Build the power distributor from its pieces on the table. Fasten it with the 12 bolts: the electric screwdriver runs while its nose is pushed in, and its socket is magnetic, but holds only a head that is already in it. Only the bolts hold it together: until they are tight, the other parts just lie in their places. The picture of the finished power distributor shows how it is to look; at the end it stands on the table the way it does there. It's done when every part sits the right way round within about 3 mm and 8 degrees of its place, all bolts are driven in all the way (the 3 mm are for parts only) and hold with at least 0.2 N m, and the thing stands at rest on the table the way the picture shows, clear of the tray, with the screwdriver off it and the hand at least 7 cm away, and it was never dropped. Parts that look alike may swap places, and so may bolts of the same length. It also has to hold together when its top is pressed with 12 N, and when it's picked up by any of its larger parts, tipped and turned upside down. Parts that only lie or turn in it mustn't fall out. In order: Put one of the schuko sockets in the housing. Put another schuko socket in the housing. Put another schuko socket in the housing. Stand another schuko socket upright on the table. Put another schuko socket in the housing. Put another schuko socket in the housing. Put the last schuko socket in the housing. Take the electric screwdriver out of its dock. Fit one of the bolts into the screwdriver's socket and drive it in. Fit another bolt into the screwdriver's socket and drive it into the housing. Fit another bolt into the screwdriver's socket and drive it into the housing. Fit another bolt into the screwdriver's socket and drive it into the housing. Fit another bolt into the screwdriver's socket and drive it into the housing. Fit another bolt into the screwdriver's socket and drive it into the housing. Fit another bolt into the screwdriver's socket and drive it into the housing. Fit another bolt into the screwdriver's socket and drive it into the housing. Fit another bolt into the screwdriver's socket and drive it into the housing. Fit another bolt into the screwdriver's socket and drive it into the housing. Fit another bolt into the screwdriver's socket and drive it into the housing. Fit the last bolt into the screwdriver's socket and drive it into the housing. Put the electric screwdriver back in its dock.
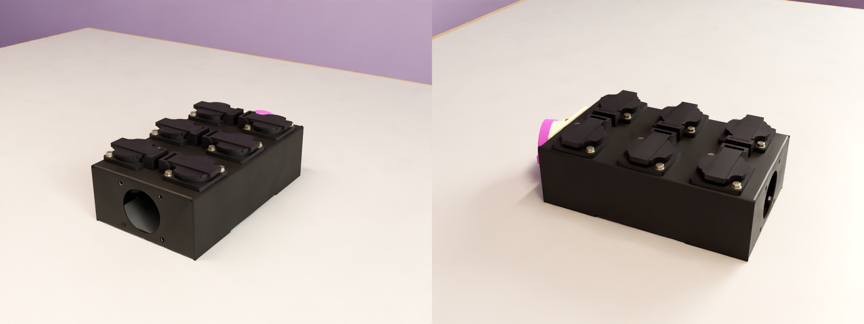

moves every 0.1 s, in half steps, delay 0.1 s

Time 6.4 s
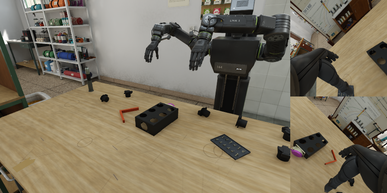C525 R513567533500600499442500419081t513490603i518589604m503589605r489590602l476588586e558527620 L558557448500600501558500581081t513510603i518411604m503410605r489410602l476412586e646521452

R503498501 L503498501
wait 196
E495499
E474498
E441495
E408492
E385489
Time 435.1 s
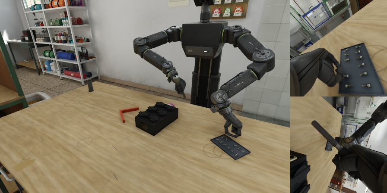C525 R544605474473561426593496463000t531554586i516528563m505526563r493522560l482522560e491549568 L599641419488598486427501569000t515467590i516455591m506463556r492466551l482466545e648558463

L483498540511552482500e494474492
L481496542513556480500
Rt498505496 L479498543513556480500
L479498543512556479500
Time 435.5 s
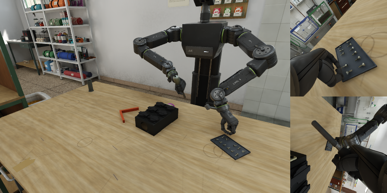C525 R544605474473561426593496463000t531554586i516528563m505526563r493522560l482522560e491549568 L596641426496600496453502588000t515467590i516455591m506463556r492466551l482466545e647554462

L479500543507556480500
Rt498505497 L478500544504556479500e488488497
L477500547502556479500
L479500548501558477500
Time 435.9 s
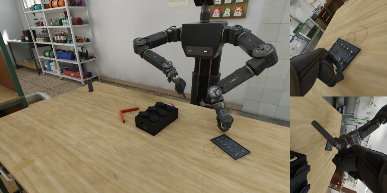C525 R544605474473561426593496463000t531555585i516528563m505526563r493522560l482522560e491549568 L592641434510599498488503599000t515467590i516455591m506463556r492466551l482466545e646552462

L479500548498558477500
L480500547498556477500
L479500546496556478500
L481500544496556478500
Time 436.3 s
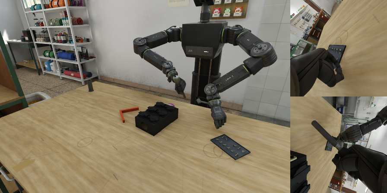C525 R544605474473561426593496463000t531555585i516528563m505526563r493522560l482522560e491549568 L590641441520598492518504598000t515467590i516455591m506463556r492466551l482466545e644551461

L479500546496556478500
L480500547496556478500
L483500548492556479500
L484500549490556480500
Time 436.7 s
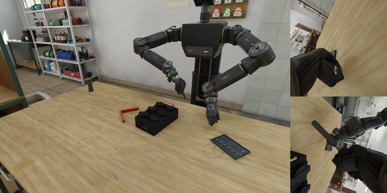C525 R544605474473561426593496463000t531555585i516528563m505526563r493522560l482522560e491549568 L586641448528594481550502587000t514467590i516455591m506463556r492466551l482466545e641550461

L484500549487556482500
L483500550485556486500e501520504
L484502549483556488500e516534508
L485502551482556489500e527544510
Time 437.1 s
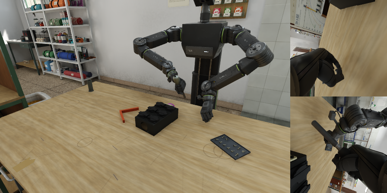C525 R544605474473561426593496463000t531555585i516528563m505526563r493522560l482522560e491549568 L583641455528589464575503566000t514467590i516455591m506463556r492466551l482466545e641553462

L487502550480556490500e530542510
L487502550478558491500e531542512
L487502550478558491500e532538513
L487502547478558491500e532536513
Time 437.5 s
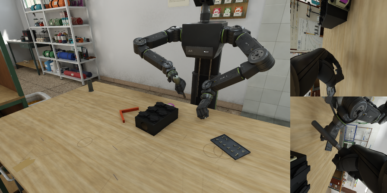C525 R544605474473561426593496463000t531555585i516528563m505526563r493522560l482522560e491549568 L580642464517581444595503533000t514467590i516455591m506463556r492466551l482466545e646560464

L487502547478556491500e534534515
L487502547478556494500e536532515
L487502547478556497500
Rr499514482 L489502546477558499500
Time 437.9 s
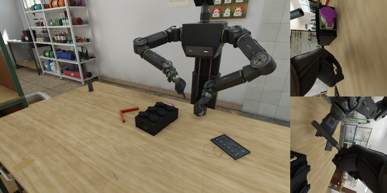C525 R544605474473561426593496463000t531555585i516528563m505526563r493522560l482522560e491549568 L577642471499572431600502500000t514467590i516455591m506463556r492466551l482466545e651565466

L487502547480558503500e523512508
Rl500511478 L487502547479558506500
L487504547479556506500e527514510
L488504544479556508500e528516511
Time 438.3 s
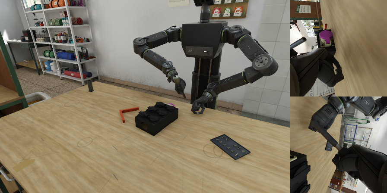C525 R544605474473561426593496463000t531555585i516528563m505526563r493523560l483522560e491549568 L574642478473563427594502467000t514467590i516455591m506463556r492466551l482466545e655567467

Ri501509482 L490506540480554507500
L492506533482550506500
Rr498514481 L496512525486536505500
L499520518
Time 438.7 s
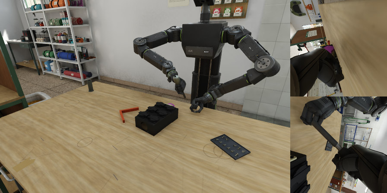C525 R544605474473561426593496463000t531555585i516528563m505526563r493523560l483522560e491549567 L572643483454555430583500445000t514467590i516455591m506463556r492466551l482466545e658568469

Rl499511479 L501520512
Rt497505498 L502514506500502500500
L502506503
L502502503
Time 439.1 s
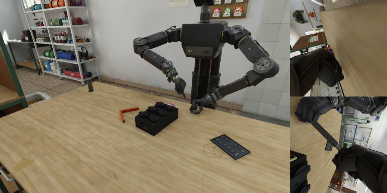C525 R544605474473561426593496463000t530555586i516528563m505526563r493523560l483522560e491549567 L572646485451554431581500442000t514467590i516455591m506463556r492466551l482466545e658570469

L502502503
hold
hold
Li500502499
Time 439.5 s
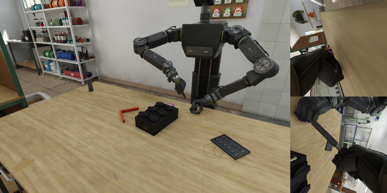C525 R544605474473561426593496463000t530554586i516528563m505526563r493523560l483522560e491549567 L572646485451554431581500442000t514467590i516455591m506463556r492466551l482466545e658571470

Rt498505496
Rl499510479
hold
Rt498505497
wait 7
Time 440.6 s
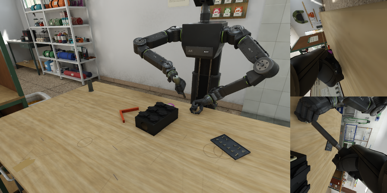C525 R544605474473561426593496463000t530555585i516528563m505526563r493523560l482522560e491549567 L572646485451554432581500442000t514467590i516455591m506463556r492466551l482466545e658571470

R505500496
R513508480
R525518459
R538528434t498505498
R548534427i502509482
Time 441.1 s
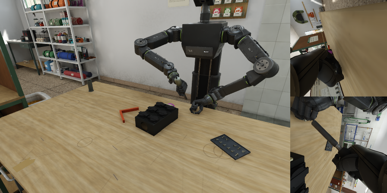C525 R547608468473562426593496463000t531555585i516528563m505526563r493523560l482522560e494551562 L572646485451554431581500442000t514467590i516455591m506463556r492466551l482466545e658571470

R548538437
R543540463m499512483
R536544495
R532546519e520550503
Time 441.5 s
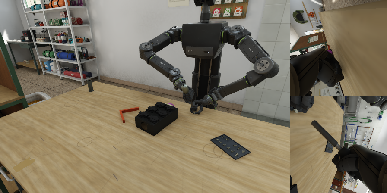C525 R555616460473562426593497463000t531554586i516528563m504526563r493523560l482522559e502558554 L572646485451554432581500442000t514467590i516455591m506463556r492466551l482466545e658571470

R527544530
R520534527
R514522519t497505496m500512483
R507508510
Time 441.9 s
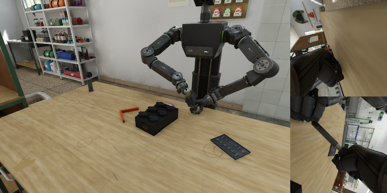C525 R558622464473561426593496463000t531555586i516528563m504526563r493523560l482522559e504565556 L572646485451554431581500442000t514467590i516455591m506463556r492466551l482466545e658570470

hold
Rt498505497
hold
hold
hold
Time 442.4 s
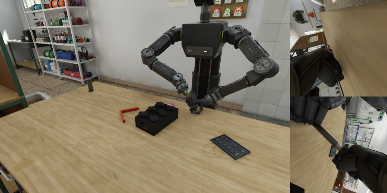C525 R559622464473561426593496463000t531555585i516528563m504526563r493522560l482522559e504566556 L572646485451554432581500442000t514467590i516455591m506463556r492466551l482466545e658570470

Rl500511479
hold
hold
hold
hold
hold
hold
Rt498504498
Rl499510479
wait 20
Rm500512483 Lt501498499
hold
hold
Lt501496498i501504498r500500499
Lt501495497i501505497m500499498r500499498l500499499
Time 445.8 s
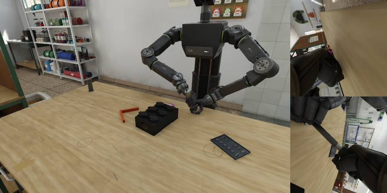C525 R559622464473561426593496463000t531555585i516528563m505526563r493522560l482522559e504566556 L572646485451554432581500442000t515467590i516455591m506463556r492466551l482466545e658570470

Li501506497
Ri501509481 Lm500500498r500499498l500500498
Lm500500498r500499498l500500498
hold
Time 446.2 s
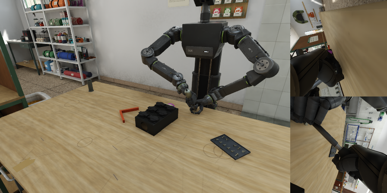C525 R559622464473561426593496463000t531555585i516528563m505526563r493522560l482522559e504566556 L572646485451554432581500442000t515467590i516456591m506463554r492464548l482465543e658570470

hold
hold
Rt497505497
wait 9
Ri502509482
hold
hold
Rt498505497m500512484
hold
hold
hold
hold
hold
hold
hold
Lt500495498
hold
hold
hold
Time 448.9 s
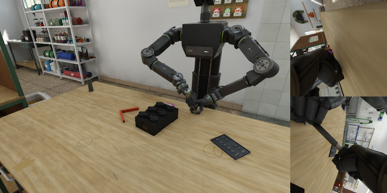C525 R559622464473561426593496463000t531555585i516528563m505526563r493522560l482522560e504566556 L572646485451554432581500442000t515467590i516456592m506463553r492464547l482465543e658570470

hold
Rm499512483
Li501506496
hold
hold
hold
hold
hold
Rr498513481
hold
Rm500512483
hold
hold
hold
Rl500511479
hold
Rt498505497
hold
hold
hold
hold
Rl499510479
hold
hold
hold
hold
Rr499514481
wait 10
Ri501509482
hold
Rr498514481
hold
hold
hold
hold
hold
Rm500512483
hold
hold
hold
hold
hold
hold
hold
hold
